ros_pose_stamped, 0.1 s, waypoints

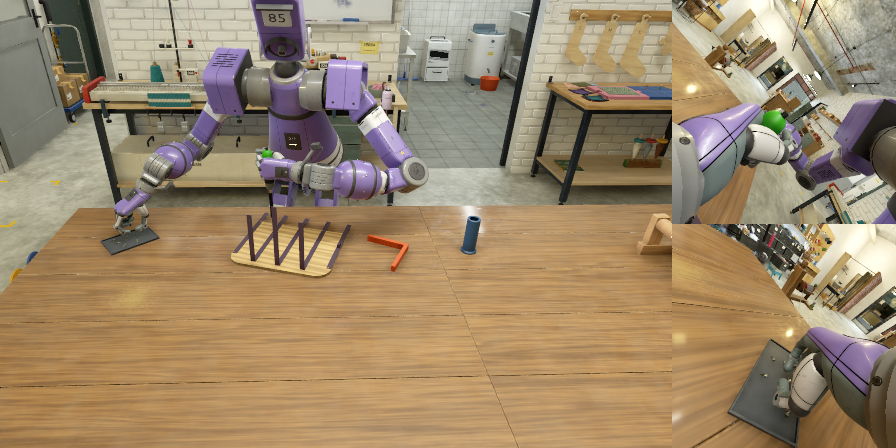R 384 -428 784, 7 -6 -100, 79 -61 9, 6, tips 18 32 107, 18 62 108, 7 44 74, -10 40 66. L 218 -51 1011, -75 -66 -1, -66 75 -3, 0, tips 35 -64 103, 20 -38 67, 6 -37 67, -9 -34 61. Base. Camera 1486 408 1547, -85 -15 -50, -18 98 2
right_pose: {position: {x: 0.3839, y: -0.4276, z: 0.7837}, orientation: {x: 0.897, y: 0.439, z: 0.019, w: 0.044}}
right_gripper: {position: 0.0055}
right_thumb: {thumb_x: 0.0175, thumb_y: 0.0323, thumb_z: 0.1068}
right_index: {index_x: 0.0180, index_y: 0.0618, index_z: 0.1080}
right_middle: {middle_x: 0.0066, middle_y: 0.0438, middle_z: 0.0738}
right_ring: {ring_x: -0.0099, ring_y: 0.0403, ring_z: 0.0659}
left_pose: {position: {x: 0.2179, y: -0.0512, z: 1.0107}, orientation: {x: 0.238, y: -0.668, z: 0.257, w: 0.656}}
left_gripper: {position: 0.0000}
left_thumb: {thumb_x: 0.0350, thumb_y: -0.0642, thumb_z: 0.1026}
left_index: {index_x: 0.0200, index_y: -0.0381, index_z: 0.0673}
left_middle: {middle_x: 0.0058, middle_y: -0.0371, middle_z: 0.0670}
left_ring: {ring_x: -0.0093, ring_y: -0.0344, ring_z: 0.0607}
base: {forward: 0.0000, left: 0.0000, turn_left: 0.000}

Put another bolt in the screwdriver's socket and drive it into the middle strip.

right_pose: {position: {x: 0.3936, y: -0.4153, z: 0.7784}, orientation: {x: 0.862, y: 0.505, z: 0.025, w: 0.040}}
right_gripper: {position: 0.0049}
right_thumb: {thumb_x: 0.0176, thumb_y: 0.0323, thumb_z: 0.1068}
right_index: {index_x: 0.0181, index_y: 0.0613, index_z: 0.1077}
right_middle: {middle_x: 0.0066, middle_y: 0.0438, middle_z: 0.0740}
right_ring: {ring_x: -0.0099, ring_y: 0.0404, ring_z: 0.0655}
left_pose: {position: {x: 0.2177, y: -0.0511, z: 1.0104}, orientation: {x: 0.238, y: -0.670, z: 0.257, w: 0.655}}
left_thumb: {thumb_x: 0.0343, thumb_y: -0.0657, thumb_z: 0.1017}
left_index: {index_x: 0.0218, index_y: -0.0470, index_z: 0.0572}
left_middle: {middle_x: 0.0060, middle_y: -0.0441, middle_z: 0.0600}
left_ring: {ring_x: -0.0101, ring_y: -0.0443, ring_z: 0.0527}
base: {forward: -0.0002, left: 0.0002, turn_left: 0.000}
